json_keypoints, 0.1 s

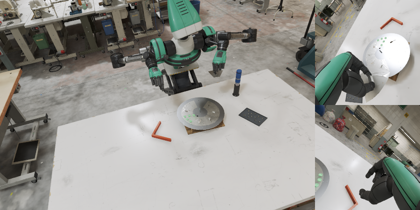R 529 -300 272, 42 0 -91, 91 0 42, 18, tips 15 24 124, 15 70 125, 6 43 74, -10 40 66, -21 39 60. L 483 81 254, -1 1 -100, -75 66 1, 7, tips 15 -29 124, 16 -57 126, 7 -45 63, -10 -43 56, -22 -42 51. Base. Camera 1569 -506 1064, -75 12 -66, 26 96 -13
{"right": {"points": [478.6, -300.8, 381.2, 511.9, -300.4, 264.4, 546.2, -300.3, 280.3], "thumb": [15.2, 23.7, 124.3], "index": [15.1, 69.8, 124.9], "middle": [6.0, 43.1, 74.1], "ring": [-9.7, 40.1, 65.6], "little": [-21.4, 39.4, 59.9]}, "left": {"points": [483.3, 79.9, 374.5, 472.8, 89.7, 254.6, 492.6, 72.1, 254.3], "thumb": [14.7, -29.5, 124.3], "index": [16.4, -57.0, 125.6], "middle": [6.5, -45.0, 63.2], "ring": [-10.1, -42.6, 55.9], "little": [-21.8, -41.6, 51.1]}, "base": [0.0, 0.0, 0.000]}

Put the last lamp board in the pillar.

{"right": {"points": [478.4, -300.6, 380.8, 511.7, -300.1, 264.0, 545.9, -300.0, 279.8], "thumb": [15.4, 24.3, 124.3], "index": [14.9, 69.3, 124.8], "middle": [5.7, 43.6, 73.9], "little": [-21.4, 39.3, 60.0]}, "left": {"points": [492.5, 30.0, 367.4, 485.4, 37.2, 247.4, 499.8, 23.3, 247.4], "thumb": [16.2, -41.4, 121.2], "index": [17.8, -45.9, 121.3], "middle": [6.5, -45.1, 63.1], "ring": [-10.6, -42.2, 56.3], "little": [-21.2, -40.8, 51.4]}, "base": [-0.2, 0.0, 0.000]}
